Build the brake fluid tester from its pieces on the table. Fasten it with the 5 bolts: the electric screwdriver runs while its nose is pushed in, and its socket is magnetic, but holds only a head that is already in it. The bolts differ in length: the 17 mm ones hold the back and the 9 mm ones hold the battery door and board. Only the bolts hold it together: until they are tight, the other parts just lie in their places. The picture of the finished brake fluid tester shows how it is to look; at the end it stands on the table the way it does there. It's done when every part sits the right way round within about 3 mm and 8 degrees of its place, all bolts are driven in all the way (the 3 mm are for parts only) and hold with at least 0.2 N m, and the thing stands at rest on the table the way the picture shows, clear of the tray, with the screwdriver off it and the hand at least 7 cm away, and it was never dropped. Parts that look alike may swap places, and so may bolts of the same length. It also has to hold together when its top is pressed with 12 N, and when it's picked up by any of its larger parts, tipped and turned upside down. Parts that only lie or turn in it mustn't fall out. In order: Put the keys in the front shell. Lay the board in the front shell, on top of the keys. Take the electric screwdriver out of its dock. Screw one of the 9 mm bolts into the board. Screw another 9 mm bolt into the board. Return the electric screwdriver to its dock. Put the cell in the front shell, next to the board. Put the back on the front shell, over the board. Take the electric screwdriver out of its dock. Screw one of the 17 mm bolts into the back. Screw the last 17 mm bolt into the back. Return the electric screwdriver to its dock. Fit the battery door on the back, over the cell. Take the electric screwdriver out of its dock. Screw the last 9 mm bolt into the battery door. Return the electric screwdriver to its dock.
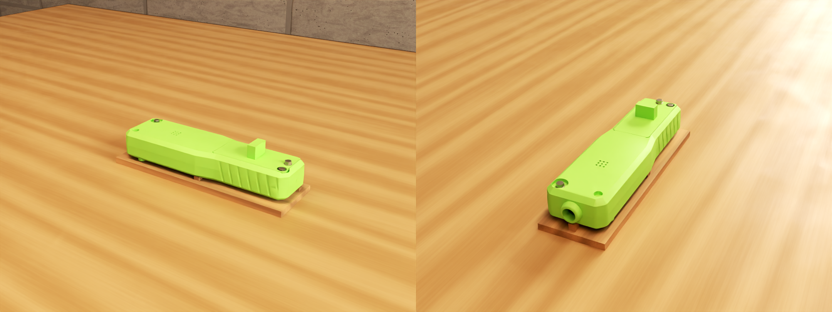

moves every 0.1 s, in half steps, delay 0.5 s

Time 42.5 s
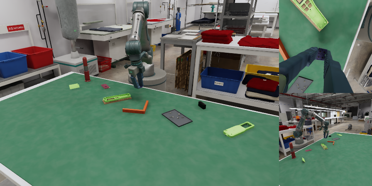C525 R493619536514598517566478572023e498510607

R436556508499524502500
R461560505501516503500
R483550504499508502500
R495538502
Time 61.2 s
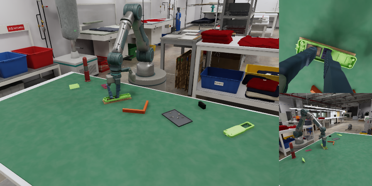C525 R458640537496600499593504537026e488513605

R488444528501522498540
R482456542502532494540
R479474550500536494540
R479488550500538494540
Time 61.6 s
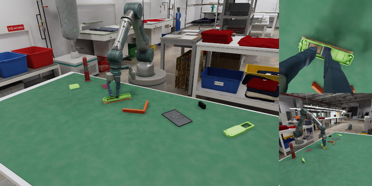C525 R458633538496600499593504537026e489511608

R479496550500538494540
R477498549502538494516
R475498548500538496500
R476498546500538496500
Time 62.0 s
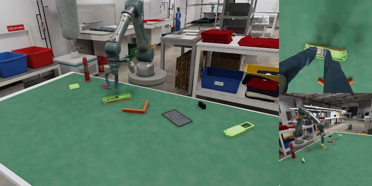C525 R455624545499600500598501518026e490507616

R476498546500538496500
R476498546500538496500
R476496546498538495500
R477496549498538495500
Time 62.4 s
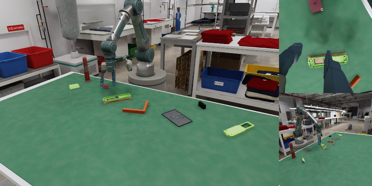C525 R451624554503600500600497491067e488505621

R479496550498538495500
R479496550498538495500
R475496548497538497500
R475498548497538497500
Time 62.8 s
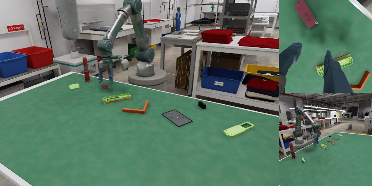C525 R446624563506600498593493464067e487504627

R477498545497538497500
R477498545497536497500
R480498543497534497500
R483498541499530497500
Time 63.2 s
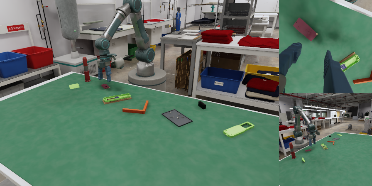C525 R441624573509599493580489441067e487502633

R487498531498526499500
R490498524497520501500
R495498517500512500500
R498498510500506500500
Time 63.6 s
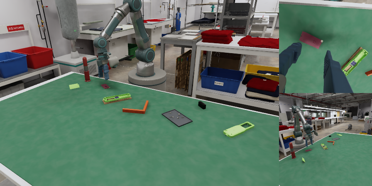C525 R436624582510599488561485422067e486501638

R500498504
hold
hold
hold
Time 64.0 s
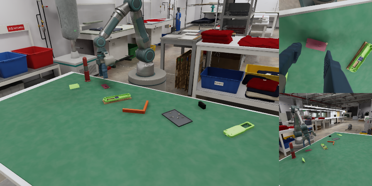C525 R433624588509599485549483414067e487500641

hold
hold
hold
hold
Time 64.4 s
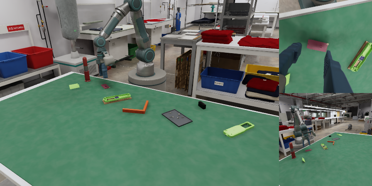C525 R433624588508599485548483414067e487500641

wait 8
R502504501
R499514502
R499530502
R502546501
R504554500
R504550500500498500500
R502538501
R501524503
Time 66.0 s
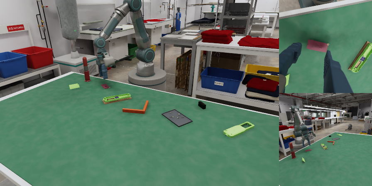C525 R433627588509599485548483414067e485501639

R501514503
R501504503
hold
hold
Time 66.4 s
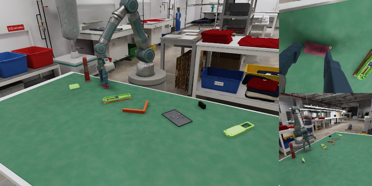C525 R433637588509599486549483414067e479503635

hold
hold
hold
hold
